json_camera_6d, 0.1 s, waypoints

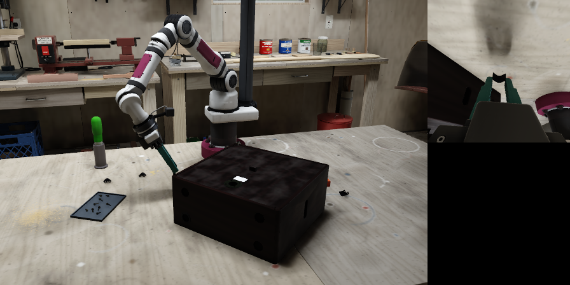R -123 73 1167, 47 78 41, -23 -34 91, 23. Camera 553, 0 -94 -34
{"arm": {"position": [-0.123, 0.073, 1.167], "rotation": [-0.850, 0.526, -0.020, -0.231, -0.338, 0.912], "gripper": 0.023}}

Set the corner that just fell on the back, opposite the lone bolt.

{"arm": {"position": [-0.114, 0.019, 1.128], "rotation": [-0.886, 0.462, 0.047, -0.147, -0.375, 0.915], "gripper": 0.000}}
